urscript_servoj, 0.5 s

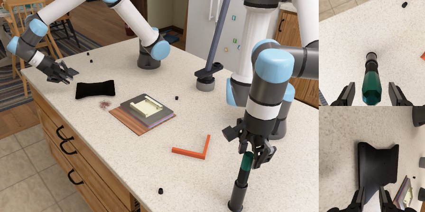R joints -17 37 79 72 82 98, 598 -412 88, -62 34 -70, -62 34 71, 24. L joints -36 -5 112 107 90 -57, 493 569 229, 0 0 -100, -36 -93 1, 54. Camera 1036 817 761, -54 -62 -57, -76 65 1
servoj([-0.3047, 0.6488, 1.3844, 1.2588, 1.4252, 1.7156]) # right
rq_move(183) # right
servoj([-0.6280, -0.0822, 1.9549, 1.8658, 1.5716, -0.9976]) # left
rq_move(92) # left

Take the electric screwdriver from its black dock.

servoj([-0.6237, -0.0542, 2.0154, 1.9597, 1.5720, -0.9907]) # left
